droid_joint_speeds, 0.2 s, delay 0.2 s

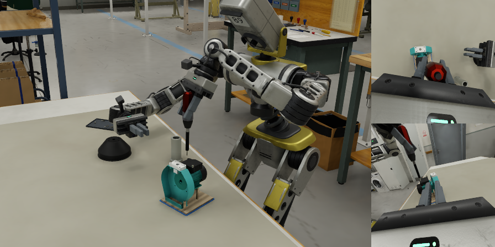R joints 40 37 -33 81 135 -61 100, 528 -106 173, 17 99 3, 99 -17 0, 10. L joints 95 26 -66 102 73 -100 56, 491 57 279, 48 -13 -87, -26 -97 0, 30. Torso joints 311. Base. Camera 1278 920 724, -62 -68 -38, -74 67 1

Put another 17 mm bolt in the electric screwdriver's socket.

[0.00, 0.00, 0.00, 0.00, 0.00, 0.00, 0.00, 0.91, 0.00, 0.01, 0.00, 0.01, 0.00, 0.00, 0.00, 1.00, 0.000, 0.000, 0.000, 0.00]
